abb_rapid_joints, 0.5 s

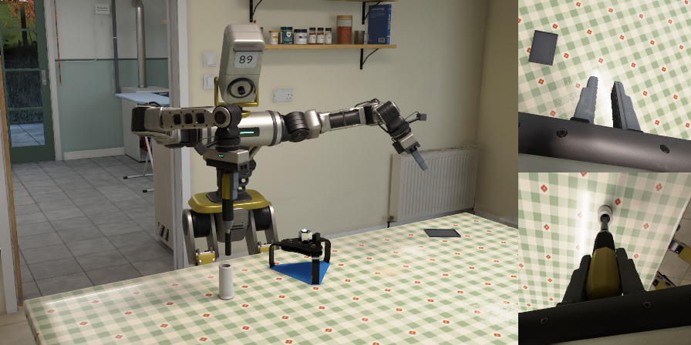R joints 108 30 -98 71 -76 96 -82, 536 -185 295, 0 0 -100, -85 -53 0, 29. L joints 133 78 -123 107 -115 98 -91, 423 510 301, 22 54 -81, 92 -39 -1, 19. Torso joints 393. Base. Camera 1985 -623 703, -92 33 -23, 34 94 0
T_ROB_R: MoveAbsJ [108.2,30.2,-98.1,70.8,-75.6,96.2,-81.8], vmax, fine, tool0;
T_ROB_R: g_MoveTo 29.4;
T_ROB_L: MoveAbsJ [133.1,78.2,-122.5,107.1,-115.4,98.3,-91.0], vmax, fine, tool0;
T_ROB_L: g_MoveTo 18.5;
Set_torso [393.0];
Set_base [0.0,0.0,0.0];

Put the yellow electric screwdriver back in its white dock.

T_ROB_R: MoveAbsJ [107.4,31.2,-98.5,71.5,-76.2,95.3,-81.3], vmax, fine, tool0;
T_ROB_R: g_MoveTo 0.0;
T_ROB_L: MoveAbsJ [133.1,78.4,-122.5,107.2,-115.5,98.3,-90.9], vmax, fine, tool0;
Set_base [0.0,0.1,0.0];
